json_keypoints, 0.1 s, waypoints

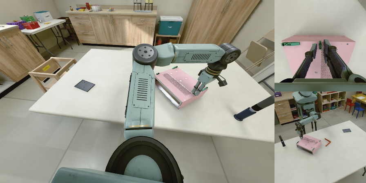R 669 -319 134, 0 0 -100, -59 81 0, 20. Base. Camera 233 10 571, 65 9 -75, 13 -99 0
{"arm": {"points": [669.1, -319.3, 254.0, 680.9, -334.9, 134.0, 657.5, -302.9, 134.1]}, "base": [0.0, 0.0, 0.000]}

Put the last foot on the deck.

{"arm": {"points": [669.1, -319.2, 240.0, 681.0, -334.9, 120.0, 657.4, -303.0, 120.0]}, "base": [0.3, 0.0, 0.000]}
